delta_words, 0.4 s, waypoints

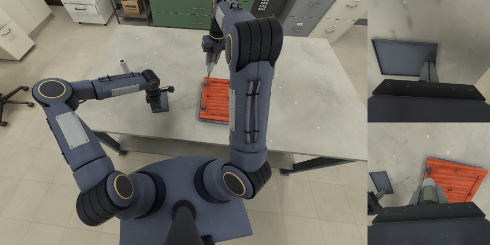R 137 476 579, 0 100 0, 99 0 14, 34. L -144 671 431, 0 100 0, 12 0 -99, 2. Base. Camera 686, 0 89 45, 100 0 0

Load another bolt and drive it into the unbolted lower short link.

R near 3 tipaway 0 close 33 L left 1 down 1 tipaway 0 close 1 B500500500
